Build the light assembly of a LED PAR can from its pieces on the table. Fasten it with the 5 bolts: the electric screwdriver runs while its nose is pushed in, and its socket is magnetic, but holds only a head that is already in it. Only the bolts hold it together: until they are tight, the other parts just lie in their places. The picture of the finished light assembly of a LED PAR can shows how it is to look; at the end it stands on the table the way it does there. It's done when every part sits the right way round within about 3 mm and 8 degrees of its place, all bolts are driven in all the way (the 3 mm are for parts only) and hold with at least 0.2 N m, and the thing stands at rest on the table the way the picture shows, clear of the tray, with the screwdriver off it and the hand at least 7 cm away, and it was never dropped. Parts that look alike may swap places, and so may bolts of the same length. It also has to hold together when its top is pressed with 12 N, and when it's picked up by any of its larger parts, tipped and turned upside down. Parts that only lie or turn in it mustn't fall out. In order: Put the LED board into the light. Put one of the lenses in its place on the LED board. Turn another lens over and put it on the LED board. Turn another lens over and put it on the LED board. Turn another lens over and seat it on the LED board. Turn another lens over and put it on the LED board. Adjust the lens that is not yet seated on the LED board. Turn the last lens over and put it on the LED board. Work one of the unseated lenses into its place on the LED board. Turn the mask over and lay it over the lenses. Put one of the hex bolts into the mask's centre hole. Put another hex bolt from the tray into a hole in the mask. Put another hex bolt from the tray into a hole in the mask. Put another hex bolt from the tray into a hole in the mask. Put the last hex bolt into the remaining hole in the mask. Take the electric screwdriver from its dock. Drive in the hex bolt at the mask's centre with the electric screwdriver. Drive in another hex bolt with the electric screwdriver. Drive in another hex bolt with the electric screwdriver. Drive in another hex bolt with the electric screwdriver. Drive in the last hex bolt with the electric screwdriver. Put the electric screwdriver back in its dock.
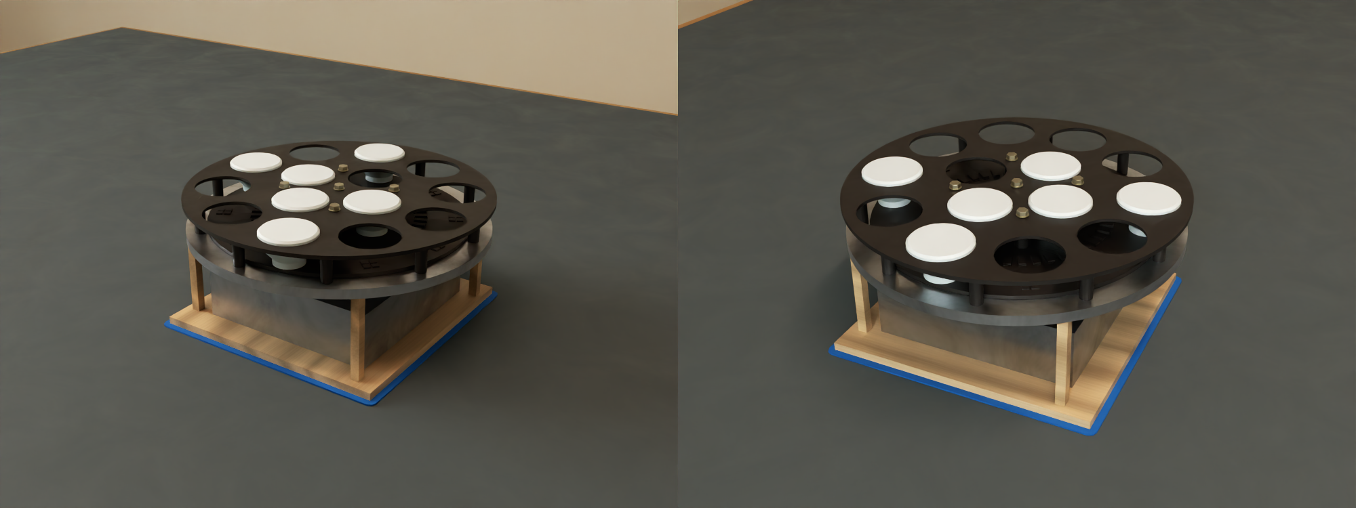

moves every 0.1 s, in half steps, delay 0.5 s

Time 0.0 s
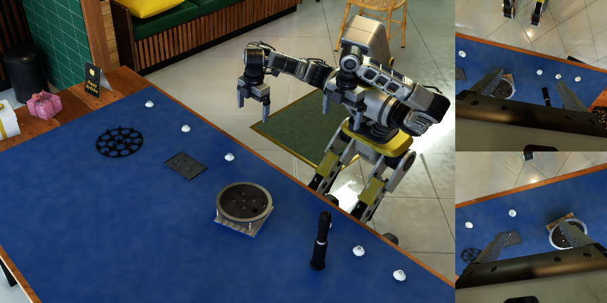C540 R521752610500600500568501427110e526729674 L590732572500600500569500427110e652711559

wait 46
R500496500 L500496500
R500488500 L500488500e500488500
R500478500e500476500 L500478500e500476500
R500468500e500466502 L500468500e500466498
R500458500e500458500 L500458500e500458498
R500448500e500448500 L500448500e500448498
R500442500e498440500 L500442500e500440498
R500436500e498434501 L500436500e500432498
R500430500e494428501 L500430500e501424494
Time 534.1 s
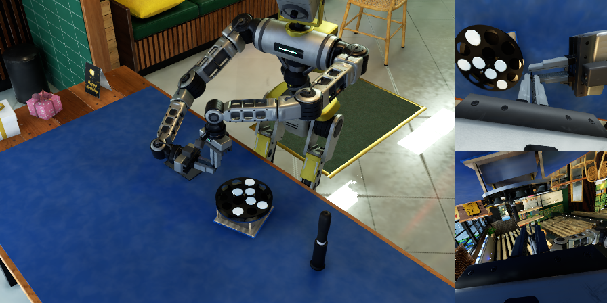C540 R490780568591508460540500592015e465750653 L490777569499600499433500575006e562716571

R479510526507498520500 L548508448
R482516533509498531500 L557512436
R485524537512498542500 L564514431
R488528542515498549510 L564516431
R487528546516498551500 L558518440
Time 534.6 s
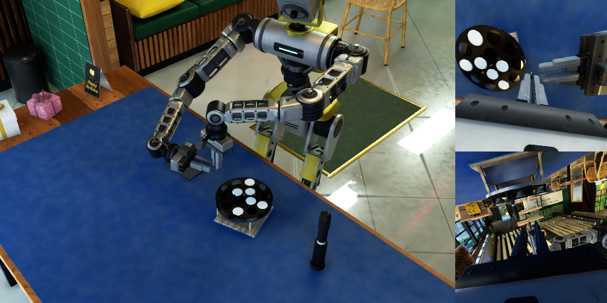C540 R486781570591509460540500592015e464749653 L492777568499600499434500575006e564716569

R484528550518496554500 L548522454
R482526549518496554500 L534524471
R480526549518496552500 L519524482
R480526549518494552500 L508524492
R478526548518494552500e484450508 L503524495
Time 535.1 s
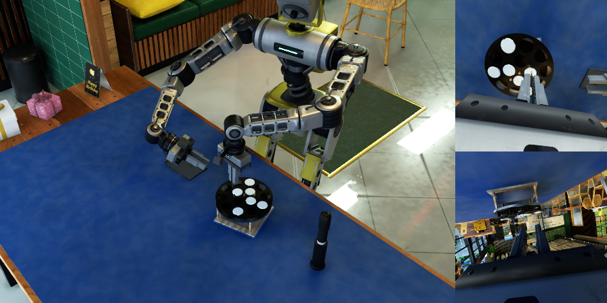C540 R481786579584541464538504592026e453743666 L507780551499600500433500575006e578717561

R479524551520494552500 L500518498
R479522551521494550500 L500510500
R480522549521492548500 L500504500
R480522547520492546500
R483522545515494539500
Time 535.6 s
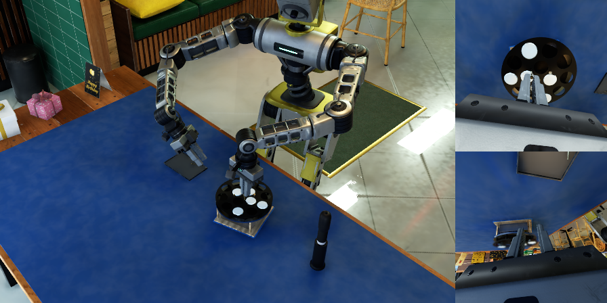C540 R476793592555580476532506594025e445731675 L515787544500600500434500575006e585720559

R485524544512496528500
R489528538506498516500
R495534530502500507500
R497536520501500502500
R500532510
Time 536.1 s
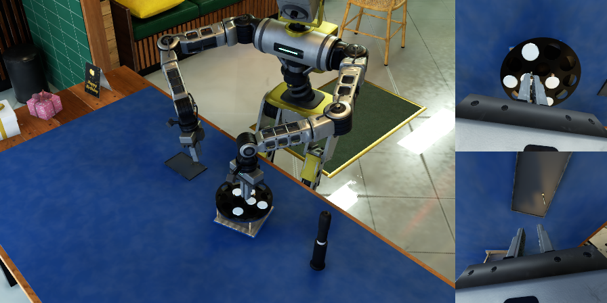C540 R471799605514599494524502597025e443722674 L515789544500600499434500575006e584721560

R500524502
R500518500
R500508500
hold
hold
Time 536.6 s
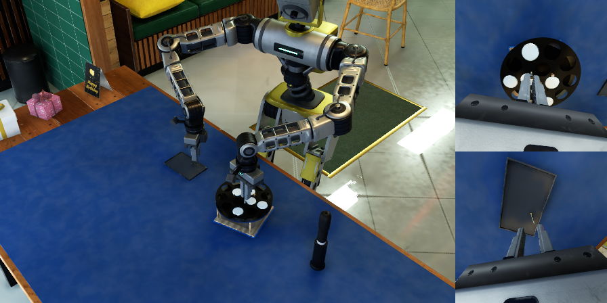C540 R468807614500600500522500597025e443723676 L515789544500600499434500575006e584721560

hold
hold
hold
hold
hold
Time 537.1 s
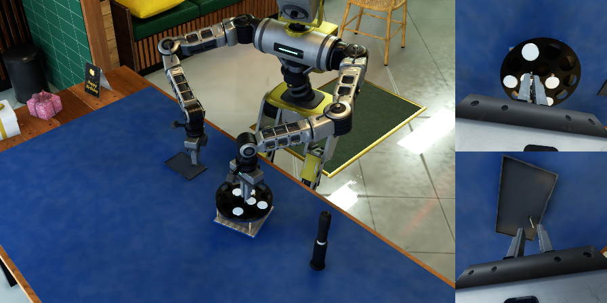C540 R468810615500600500522500598025e444725675 L515789544500600499434500575006e584721560

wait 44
L498502500
hold
hold
L500502502
hold
L498504501
hold
L500504500
L500504500
L500504498
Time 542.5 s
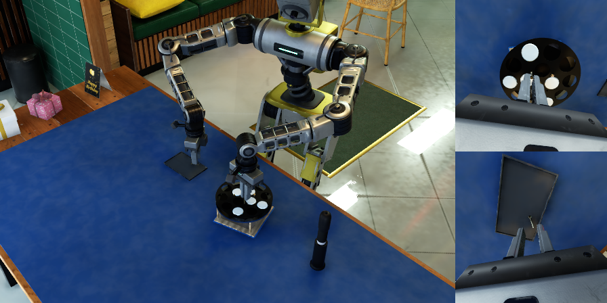C540 R468810615500600500522500597025e444725675 L515790544500600499433500575006e584722560

L500504498
hold
L500504500
L500506500
L502508500
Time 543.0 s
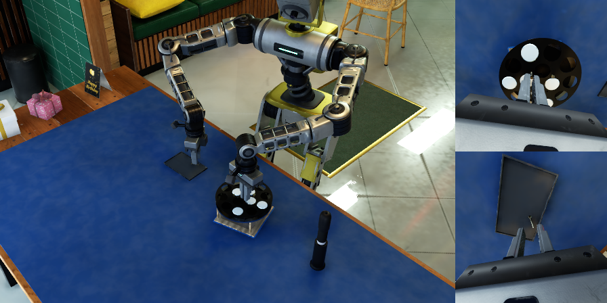C540 R468810615500600500522500597025e444725675 L515791544500600499434500575006e584722560

L500508500
L500510500
L500510500
L500508500
L498506500
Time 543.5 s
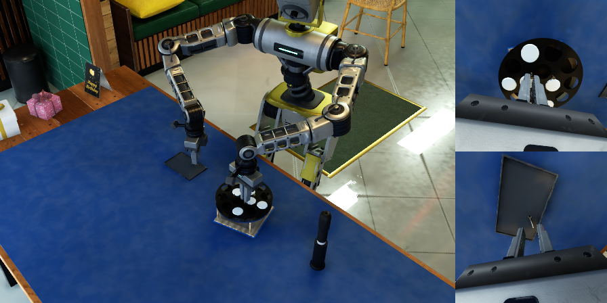C540 R468810615500600500522500597025e444725675 L515792543500600500434500575006e584723560

L498506500
L500506500
L500504498
L500504498
L500504500
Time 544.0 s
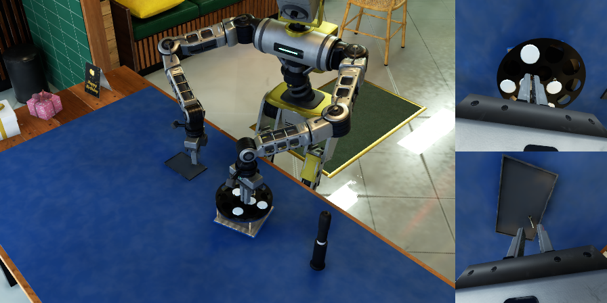C540 R468810615500600500522500597025e444725675 L515794543500600499434500575006e583724560

L500500500
hold
hold
hold
hold
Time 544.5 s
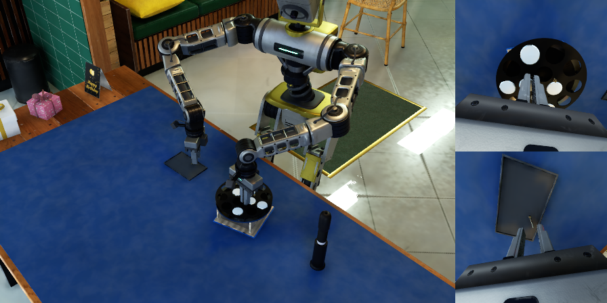C540 R468810615500600500522500597025e444725675 L515795543500600500434500575006e583724561

hold
hold
hold
hold
hold
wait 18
